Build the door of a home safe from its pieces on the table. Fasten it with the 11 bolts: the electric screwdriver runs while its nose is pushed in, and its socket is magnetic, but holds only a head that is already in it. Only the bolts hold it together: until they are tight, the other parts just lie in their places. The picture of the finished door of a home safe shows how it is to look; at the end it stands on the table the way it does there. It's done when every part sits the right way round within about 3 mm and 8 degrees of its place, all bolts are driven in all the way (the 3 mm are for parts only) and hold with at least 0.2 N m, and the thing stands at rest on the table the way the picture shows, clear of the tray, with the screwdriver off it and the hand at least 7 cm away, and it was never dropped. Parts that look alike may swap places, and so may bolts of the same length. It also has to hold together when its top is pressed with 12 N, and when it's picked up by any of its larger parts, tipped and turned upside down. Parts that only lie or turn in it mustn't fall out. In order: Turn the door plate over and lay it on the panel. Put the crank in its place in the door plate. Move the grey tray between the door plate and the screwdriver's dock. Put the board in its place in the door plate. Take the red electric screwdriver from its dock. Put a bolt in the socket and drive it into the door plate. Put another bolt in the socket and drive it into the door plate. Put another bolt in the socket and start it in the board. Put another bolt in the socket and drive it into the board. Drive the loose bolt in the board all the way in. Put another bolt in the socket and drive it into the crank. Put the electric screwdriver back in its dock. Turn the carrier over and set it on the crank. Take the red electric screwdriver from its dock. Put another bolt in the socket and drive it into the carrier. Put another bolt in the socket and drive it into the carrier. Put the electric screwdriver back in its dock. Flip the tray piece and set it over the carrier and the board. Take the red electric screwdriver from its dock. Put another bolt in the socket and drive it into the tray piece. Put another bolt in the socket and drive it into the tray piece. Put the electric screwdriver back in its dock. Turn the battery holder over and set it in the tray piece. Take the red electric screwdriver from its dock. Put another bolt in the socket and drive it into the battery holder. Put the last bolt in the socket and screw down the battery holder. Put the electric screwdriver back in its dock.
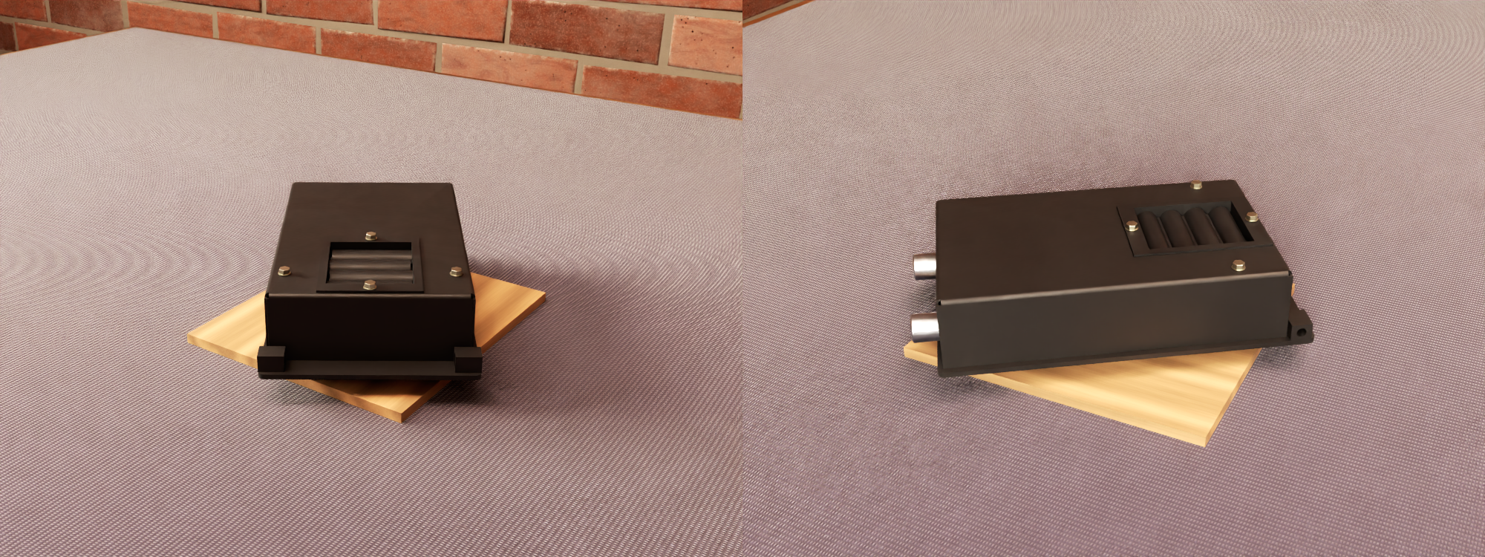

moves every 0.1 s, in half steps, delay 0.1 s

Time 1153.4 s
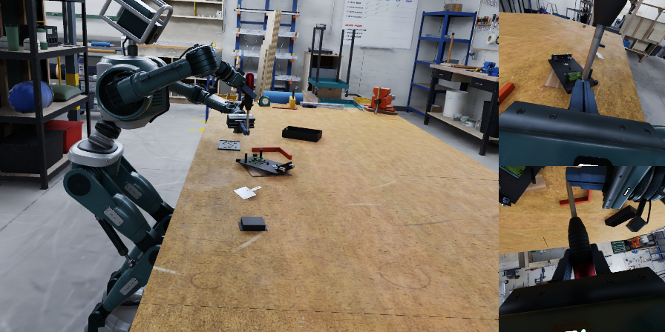C518 R507572688571560536455500589034e467534594 L504609686527524407404500473001e440590794

R497502501497462501500
R497502501497466501500
R499502502497470501500
R499502502497478501500
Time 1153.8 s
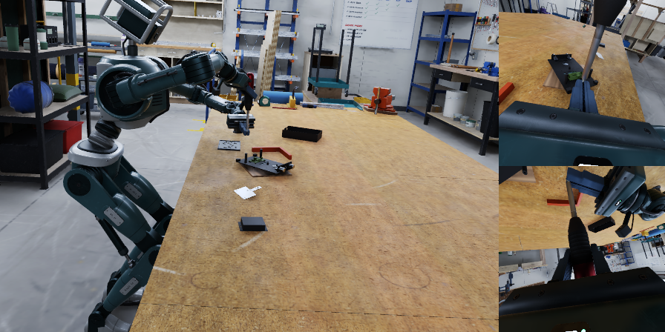C518 R507573689559560553433500574034e465539585 L504609686527524407404500473002e440590794

R502502501497490501500
R502502501497504501500
R503502499498516499500
R501502498498526499500
